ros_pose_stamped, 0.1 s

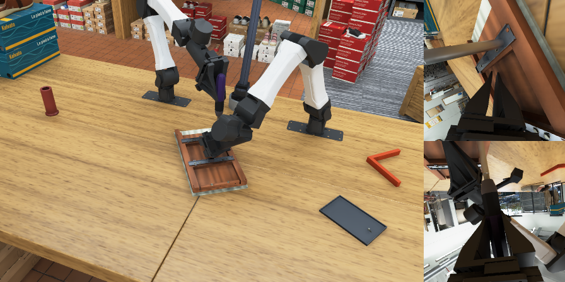R 271 -6 179, 53 74 -42, -82 58 -2, 27. L 332 -24 33, -10 -79 -61, 31 55 -77, 9. Camera 1211 289 725, -77 -26 -59, -34 94 3
right_pose: {position: {x: 0.2714, y: -0.0063, z: 0.1794}, orientation: {x: -0.393, y: 0.746, z: 0.240, w: 0.480}}
right_gripper: {position: 0.0271}
left_pose: {position: {x: 0.3323, y: -0.0244, z: 0.0327}, orientation: {x: 0.164, y: 0.881, z: -0.442, w: 0.027}}
left_gripper: {position: 0.0085}

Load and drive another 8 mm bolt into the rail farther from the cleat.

right_pose: {position: {x: 0.2717, y: -0.0069, z: 0.1801}, orientation: {x: -0.389, y: 0.748, z: 0.241, w: 0.481}}
right_gripper: {position: 0.0168}
left_pose: {position: {x: 0.3323, y: -0.0244, z: 0.0327}, orientation: {x: 0.163, y: 0.881, z: -0.443, w: 0.027}}
left_gripper: {position: 0.0090}
